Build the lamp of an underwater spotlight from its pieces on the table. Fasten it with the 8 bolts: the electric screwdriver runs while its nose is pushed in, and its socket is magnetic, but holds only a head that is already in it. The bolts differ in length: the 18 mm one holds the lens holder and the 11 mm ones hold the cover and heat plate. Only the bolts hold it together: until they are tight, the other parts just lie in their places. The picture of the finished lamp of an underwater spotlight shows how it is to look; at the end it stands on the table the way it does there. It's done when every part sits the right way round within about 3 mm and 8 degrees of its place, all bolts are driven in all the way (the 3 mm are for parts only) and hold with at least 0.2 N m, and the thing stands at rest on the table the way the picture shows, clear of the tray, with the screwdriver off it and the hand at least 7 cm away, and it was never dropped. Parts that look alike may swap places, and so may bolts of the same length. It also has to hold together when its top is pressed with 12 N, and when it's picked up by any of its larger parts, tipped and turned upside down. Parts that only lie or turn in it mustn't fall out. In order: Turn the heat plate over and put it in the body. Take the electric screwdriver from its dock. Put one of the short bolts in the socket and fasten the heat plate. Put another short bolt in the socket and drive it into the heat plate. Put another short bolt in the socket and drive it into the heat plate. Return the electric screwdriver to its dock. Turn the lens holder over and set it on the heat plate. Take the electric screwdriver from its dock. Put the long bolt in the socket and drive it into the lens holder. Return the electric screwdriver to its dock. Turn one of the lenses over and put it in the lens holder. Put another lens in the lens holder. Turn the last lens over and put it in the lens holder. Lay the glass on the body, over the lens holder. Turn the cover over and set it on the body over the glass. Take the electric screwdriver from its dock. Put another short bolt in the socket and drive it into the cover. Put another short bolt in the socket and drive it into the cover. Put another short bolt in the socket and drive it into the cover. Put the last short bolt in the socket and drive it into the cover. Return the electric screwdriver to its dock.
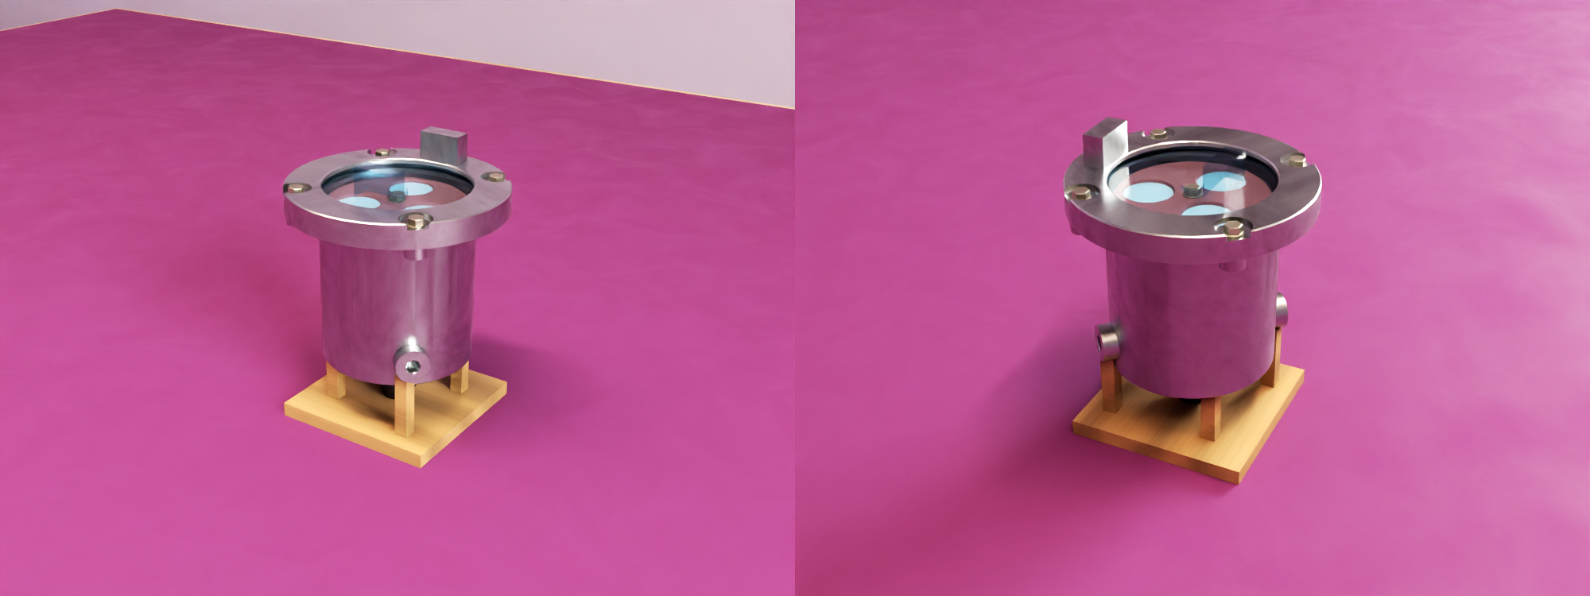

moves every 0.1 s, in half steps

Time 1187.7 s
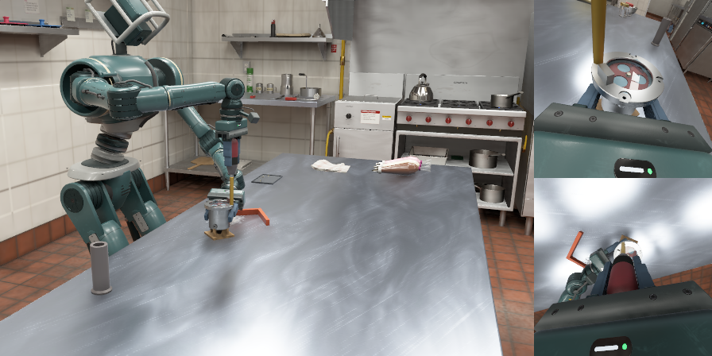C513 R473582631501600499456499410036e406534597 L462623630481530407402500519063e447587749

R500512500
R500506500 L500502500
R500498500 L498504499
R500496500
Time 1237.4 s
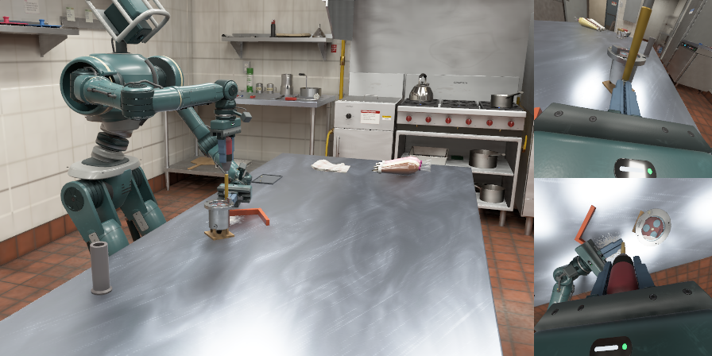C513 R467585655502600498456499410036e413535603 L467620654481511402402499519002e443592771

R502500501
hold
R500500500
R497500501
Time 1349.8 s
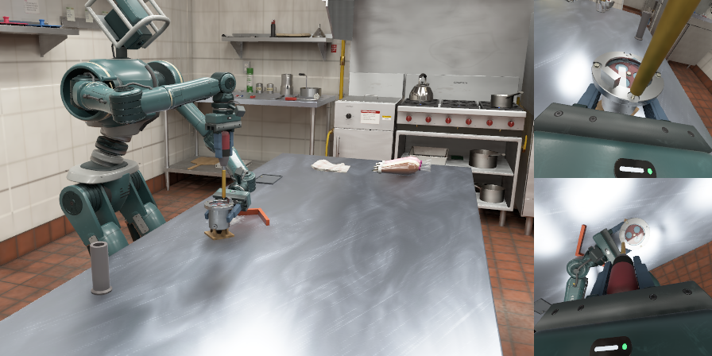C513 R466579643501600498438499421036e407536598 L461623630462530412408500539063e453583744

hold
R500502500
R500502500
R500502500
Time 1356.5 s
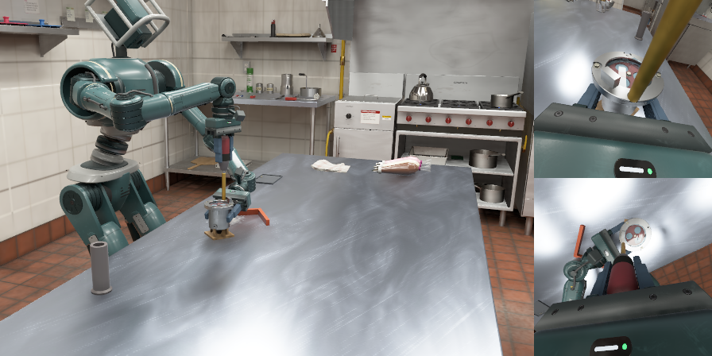C513 R466582643501600498438499421036e407541599 L461623630462530412408500540063e452582743

R500502500500498500500 L500502500
R500496500 L500504500
R500496500
R501494498
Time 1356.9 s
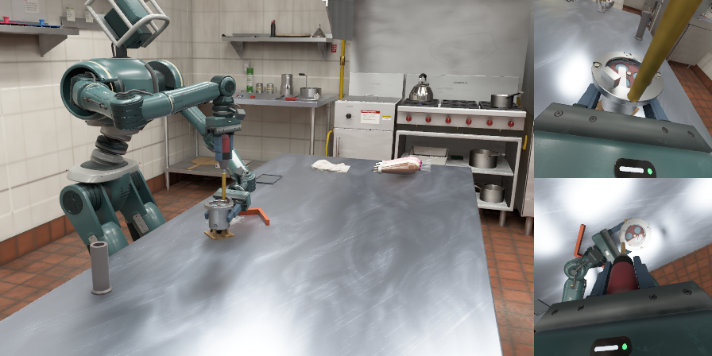C513 R466581644501600498439499421036e407541599 L461623630462530412408500540063e452582743

R501492498
R499488497
R498488499
hold
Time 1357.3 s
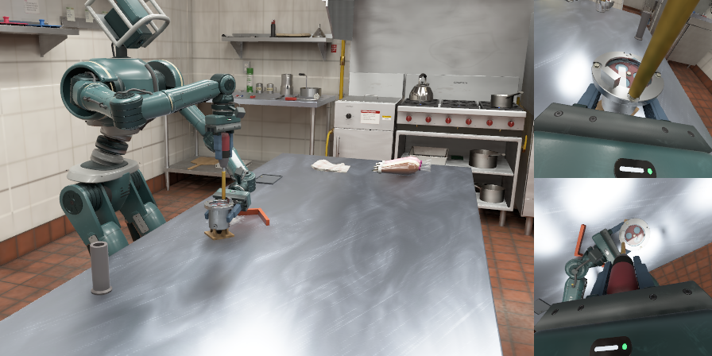C513 R466580643501600498439499421036e407540599 L461623630462530412408500540063e452582743

R500496500
hold
hold
hold
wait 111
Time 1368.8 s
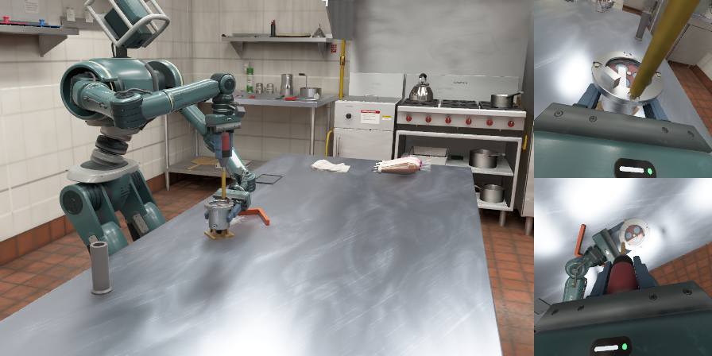C513 R466579643501600498439499421036e407540599 L461623630462530412408500540063e452582743

hold
hold
hold
hold
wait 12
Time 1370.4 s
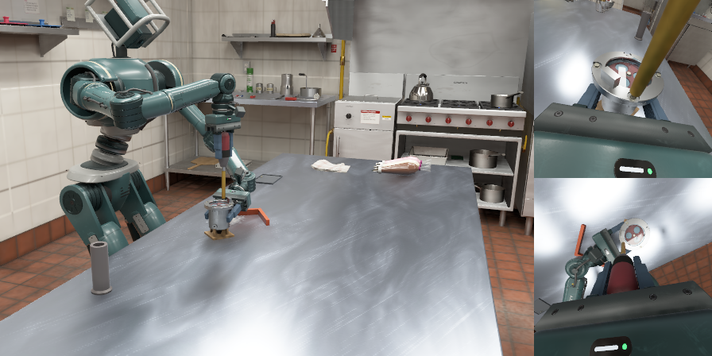C513 R466579643501600498439499421036e407540599 L461623630462530412408500540063e452582743

hold
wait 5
L500506500500500500521
hold
hold
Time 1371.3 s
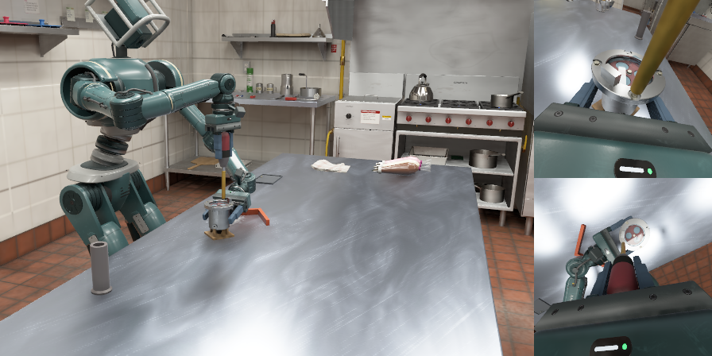C513 R466580643501600498439499421036e407540599 L461624630462530412408500540081e452583743

hold
hold
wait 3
R501492503 L503496508
R501476503e503474499 L511492522
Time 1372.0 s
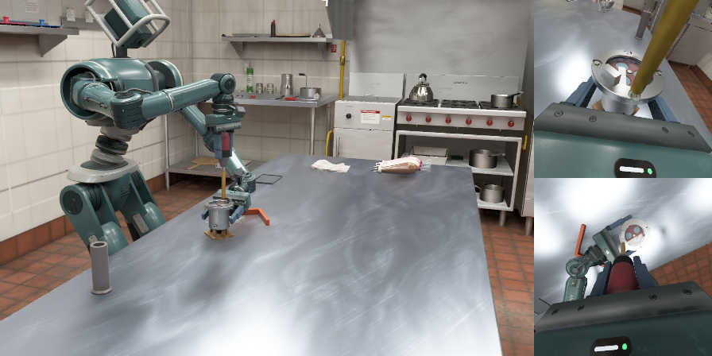C513 R466579643501600498439499421036e407540599 L461623631462530412408500540084e452583743

R509468514 L519484544
R526476532e530474523 L529476568
R534496544500502500500 L533474584504498501503
R532518539 L530482596511498504500
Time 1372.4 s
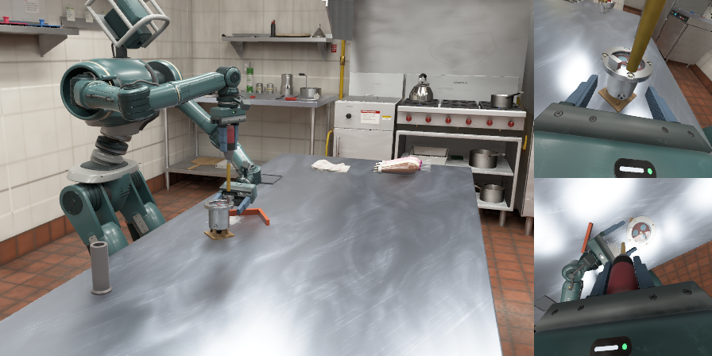C513 R471575649501600498439499421036e413535603 L467619643463531412408499539087e458582758

R520532525 L523492600518496509490
R508532512 L519496604525492512500
R500524504 L515502607529490514491
L514504605530490512500
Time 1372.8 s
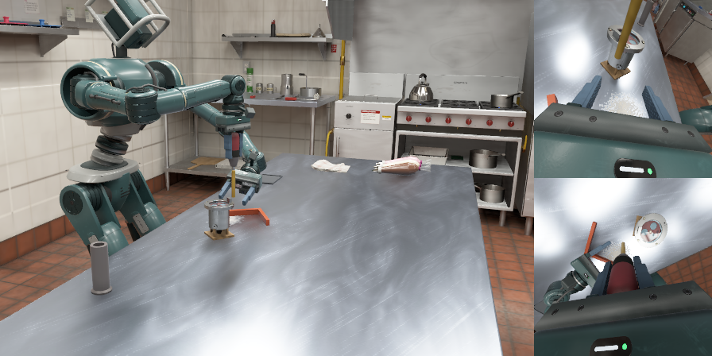C513 R473582652501600498438499421036e415538605 L471618665465542417406486533072e463574778

L515506603530488512496
L515504603530488512500
L515502607529486514495
L513500608530486512500e499442573
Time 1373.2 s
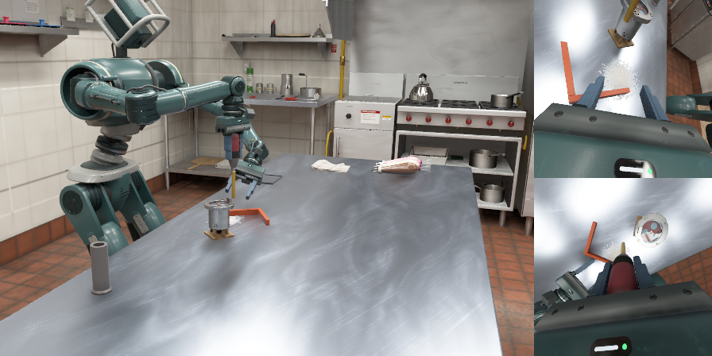C513 R473582652501600498438499421036e415538605 L474619687468556424406472519063e464564795

L513498608530484510495
L513498608530484510500
R500498500 L514500611529482509496
L514502609529482509500
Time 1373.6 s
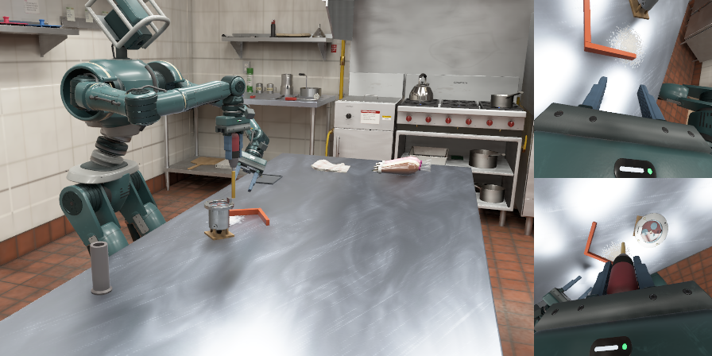C513 R473582652501600498438499421036e415538605 L477619707472568433407464503054e461553810

L513502607529482509495
L515502607527482507500
L516502610527480507495
L516502610527478507500e465466544
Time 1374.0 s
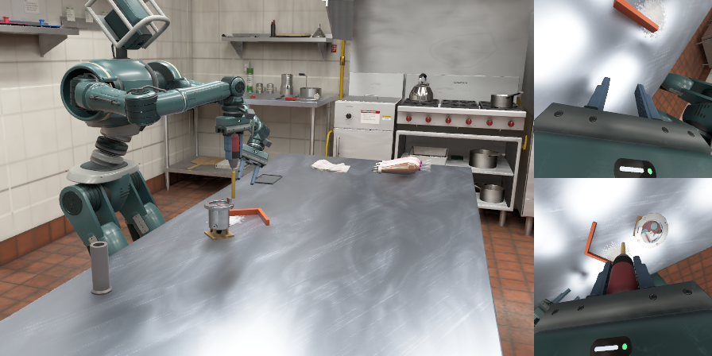C513 R473582652501600498438499421036e415538605 L480620733477580445411460480044e454546821

L518504611528478505496
L519500609527478502500
L517500608527478502495
L518500611525476501500
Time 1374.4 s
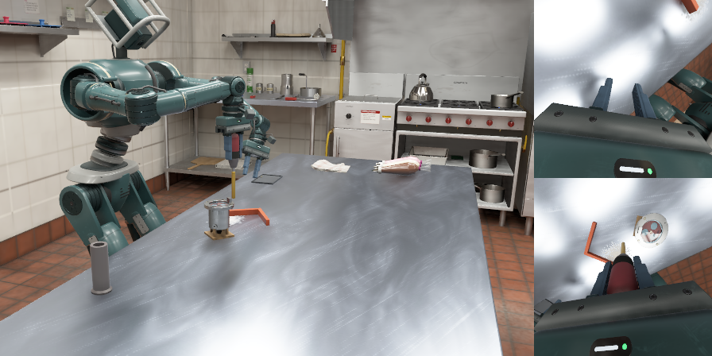C513 R473582652501600498438499421036e415538605 L484620756482589458417464458035e445540829

L517502613525476501496
L517502614526476500500
L516500612524476499495
L516498610524474499500
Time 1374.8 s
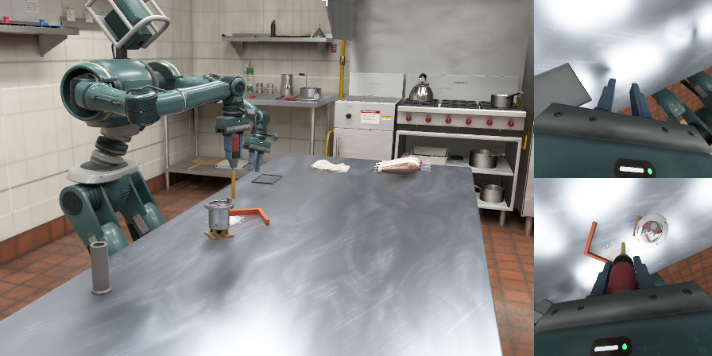C513 R473582652501600498438499421036e415538605 L488620780488595472427473438026e437538835

L515498607525474497495
L515498607524474494500
L514498609524474494496
L514496609522474494500
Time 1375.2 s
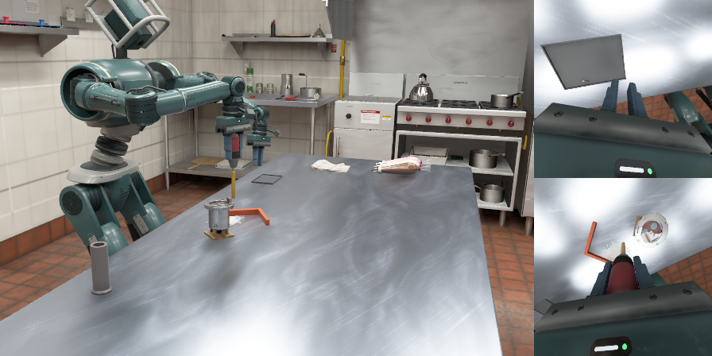C513 R473582652501600498438499421036e415538605 L491620803495599487440487421017e429536839

L514502598519476495497
L513516576517482496500
L509532549510488496500
L502548522505494498500
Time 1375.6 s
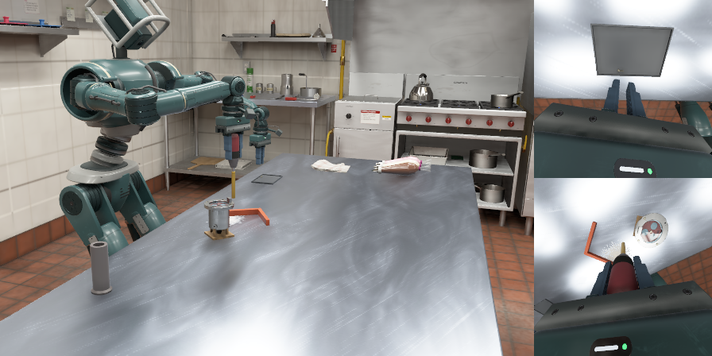C513 R473582652501600498438499421036e415538605 L494623819499600498451498413014e427536840

L499550508
L497542501
L497528501
hold
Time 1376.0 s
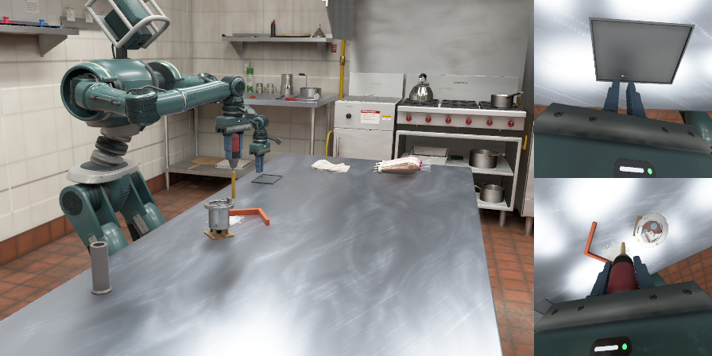C513 R473582652501600498438499421036e415538605 L493632820499600499452499412014e430537839

hold
hold
hold
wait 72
L500500500500500500504
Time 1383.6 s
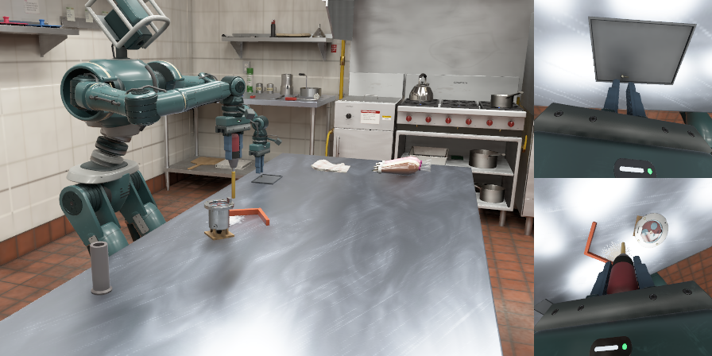C513 R473582652501600498438499421036e415538605 L493632820500600499452499412014e430537839

L503502497
L506504496
L509506495
L509506495
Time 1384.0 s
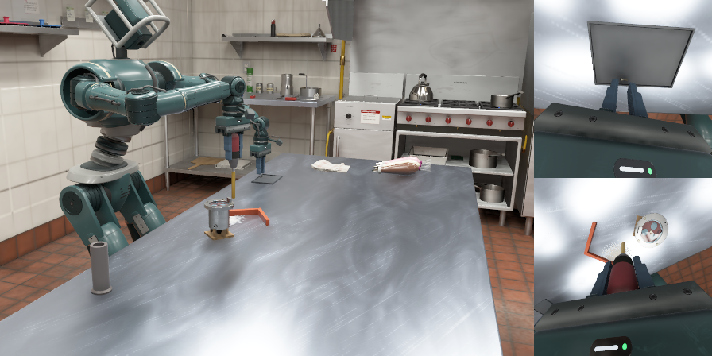C513 R473582652501600498438499421036e415538605 L494633819500600499452499412018e432538838

L509506493
L509506495
L509506495
L507506494
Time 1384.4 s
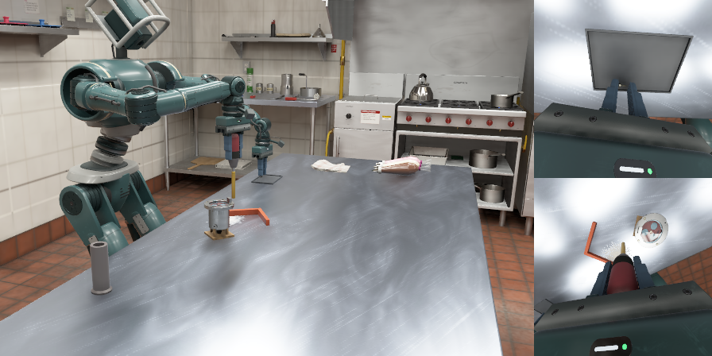C513 R473582652501600498438499421036e415538605 L496634818500600499452499412018e434539837

L507506494e511496494
L503506497
L503506499
L500510500
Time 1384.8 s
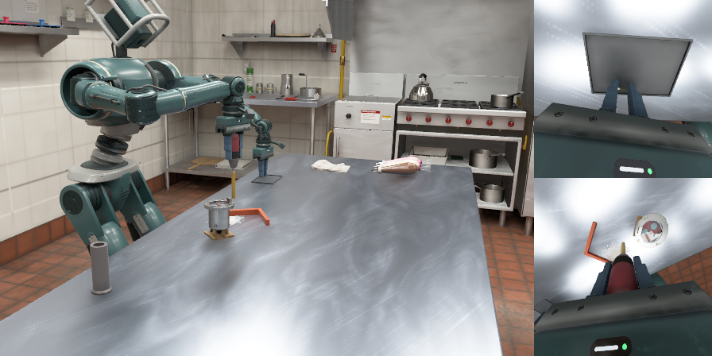C513 R473582652502600498438499421036e415538605 L497636817500600499452499412018e436539836

L500508500
L499506502
L499504502
L500504500
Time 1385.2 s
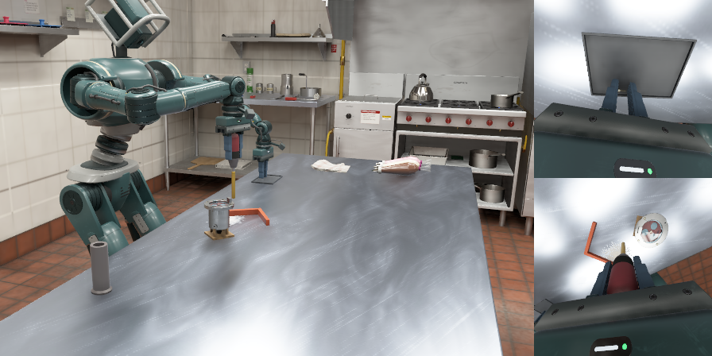C513 R473582652501600498438499421036e415538605 L497637818500600499452499412018e436539835

L500504500
L500500500
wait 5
L500500500500500500495
hold
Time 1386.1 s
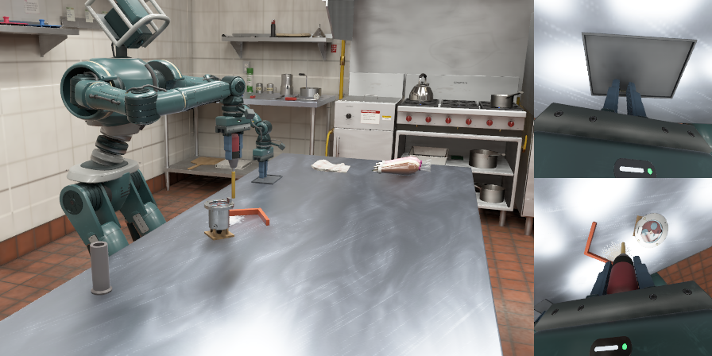C513 R473582652501600498438499421036e415538605 L497637818500600499452499412014e436539835

L501500498500500500496
hold
L500500500500500500496
hold
L499500502500500500505
hold
L500500500
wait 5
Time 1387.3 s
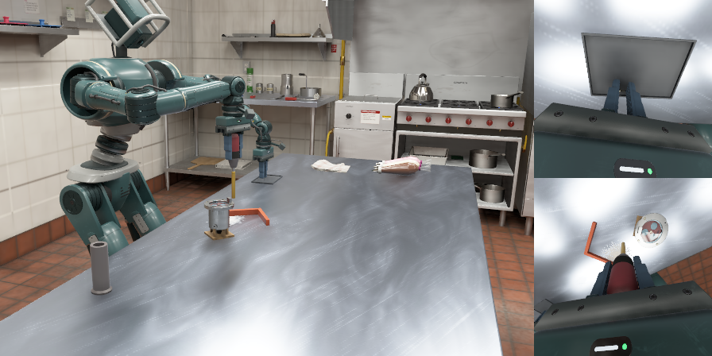C513 R473582652501600498438499421036e415538605 L497637818500600499452499412014e436539835

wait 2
L500498500
L500494500
L503490499
L505490498
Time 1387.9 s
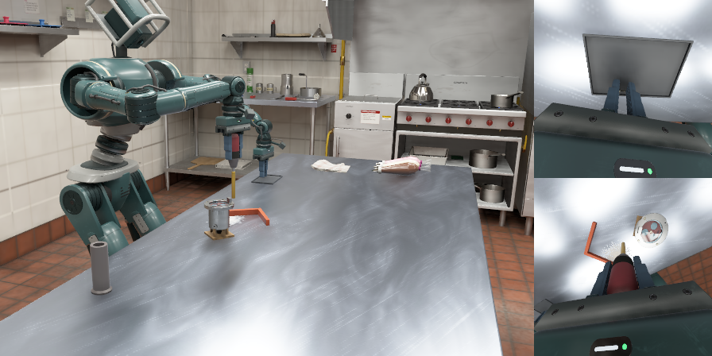C513 R473582652501600498438499421036e415538605 L498636817500600499452499412014e436539836

L508494497
L508498497
L510498496
L510500496
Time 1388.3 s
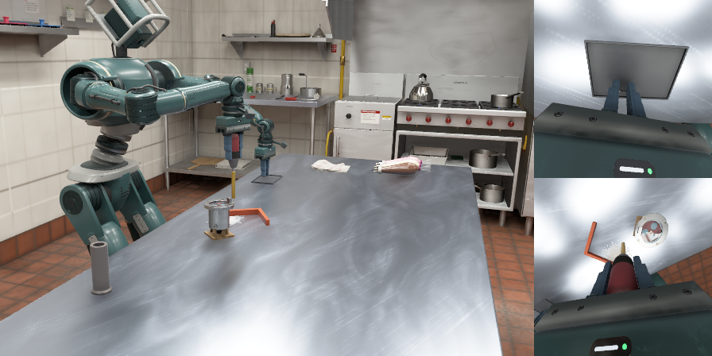C513 R473582652501600498438499421036e415538605 L499635817500600499452499412014e437539835

L508504497
L505508498
L503508499
L502508501
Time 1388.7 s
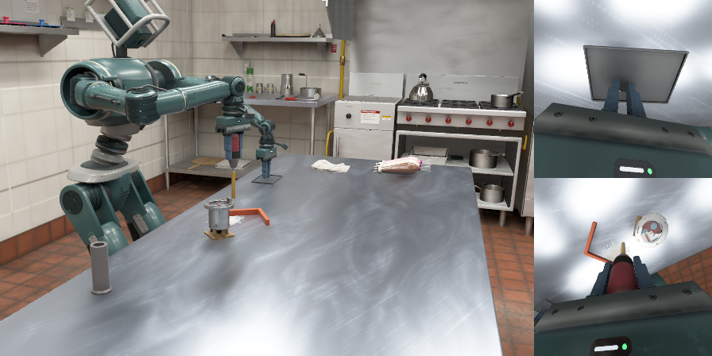C513 R473582652501600498438499421036e415538605 L500636816499600499452499412014e439540834

hold
L499504502
L500504500
L500504500
L500500500
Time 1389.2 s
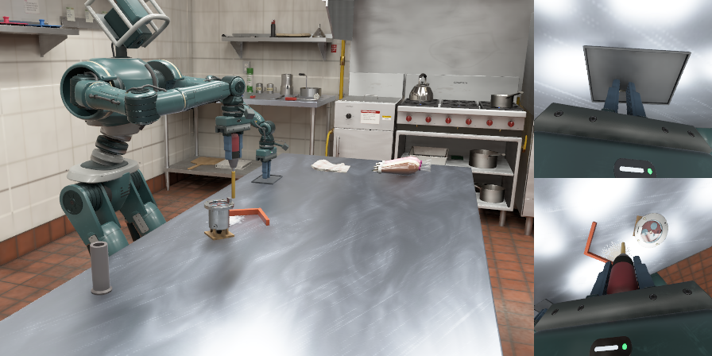C513 R473582652501600498438499421036e415538605 L501637816499600499452499412014e439540834

hold
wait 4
L500500500500500500515
L500500500500500500503
hold
